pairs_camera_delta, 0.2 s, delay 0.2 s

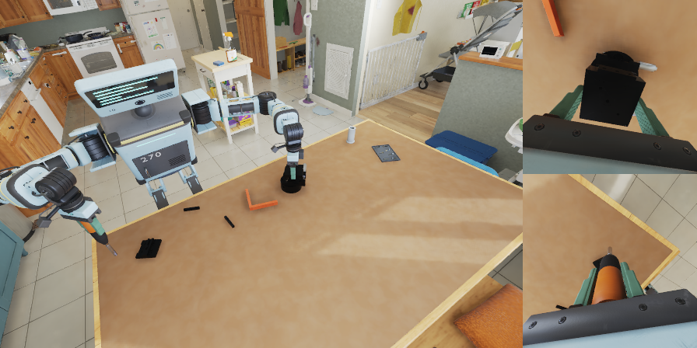R -554 187 844, 10 77 63, -96 -8 26, 36. L 154 -17 1192, 10 77 63, 18 -64 75, 82. Base. Camera 1617, -11 -77 -63

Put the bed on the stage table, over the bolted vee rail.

R: position x=+0 y=-1 z=-1 grip=-10 | L: position x=-4 y=-2 z=+0 rotation rx=+0.0 ry=+0.1 rz=+0.0 grip=-10 | base forward=+0 left=+0 turn_left=+0.0
